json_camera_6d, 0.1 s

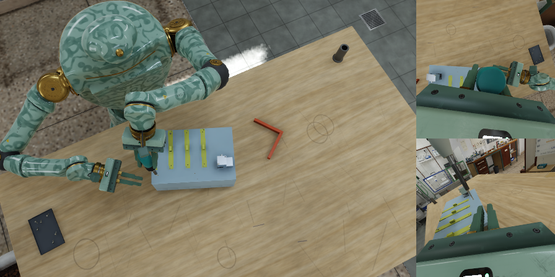R -240 148 1196, 97 22 12, -20 96 -19, 9. L -178 72 1019, -3 72 69, -100 -8 4, 33. Base. Camera 1384, 0 -32 -95
{"right": {"position": [-0.240, 0.148, 1.196], "rotation": [0.161, -0.160, -0.974, -0.198, 0.961, -0.191], "gripper": 0.009}, "left": {"position": [-0.178, 0.072, 1.019], "rotation": [-0.082, 0.685, -0.724, -0.996, -0.081, 0.037], "gripper": 0.033}, "base": [0.000, 0.000, 0.000]}

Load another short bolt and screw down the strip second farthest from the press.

{"right": {"position": [-0.282, 0.174, 1.207], "rotation": [0.293, 0.003, -0.956, -0.258, 0.963, -0.076], "gripper": 0.014}, "left": {"position": [-0.172, 0.068, 1.014], "rotation": [-0.082, 0.685, -0.724, -0.996, -0.080, 0.037], "gripper": 0.000}, "base": [0.000, 0.000, 0.000]}
